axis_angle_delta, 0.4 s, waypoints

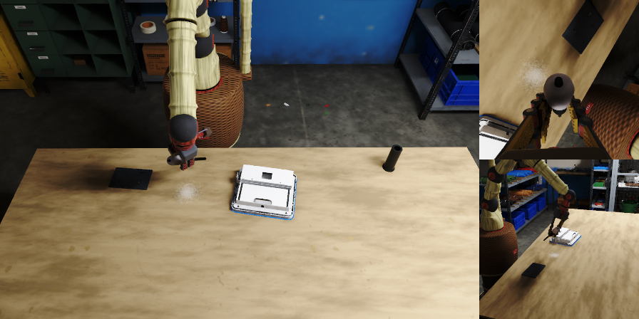R 525 -24 932, -38 -14 -91, -75 -53 39, 29. Base. Camera 1373 171 1893, -66 0 -75, 0 100 0

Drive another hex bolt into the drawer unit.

position: -2.5 -9.8 1.1; rotation: -0.62 -0.11 -0.78 25.2; gripper: 0.0
